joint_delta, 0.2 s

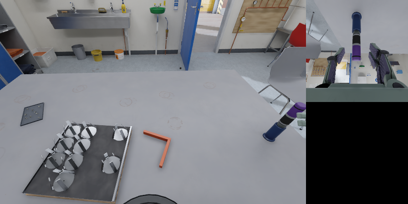R joints 115 86 -62 80 -72 80 145, 512 -561 200, 71 2 -71, -3 100 0, 68. Torso joints 568. Base. Camera 239 -4 545, 74 -3 -67, -4 -100 0

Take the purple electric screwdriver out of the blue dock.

R493495493502493490503494 B500500500
